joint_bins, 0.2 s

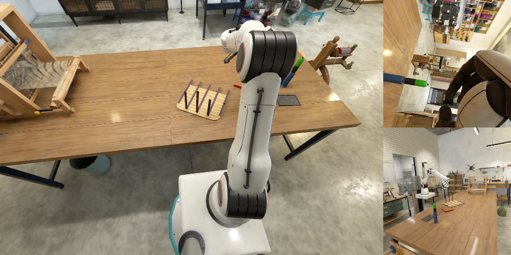R joints 10 34 85 -107 69 30, 708 -367 317, -31 -83 -46, 89 -42 16, 6, tips 25 47 154, 25 87 157, 9 62 105, -14 57 94, -30 55 84. Torso joints 497. Base. Camera 11 148 789, 53 -6 -85, -12 -99 0

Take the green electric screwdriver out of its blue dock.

135 141 114 110 132 118 10 128 128 128 128 128 128 128 128 128 128 128 128 128 128 128 128 128 128 128
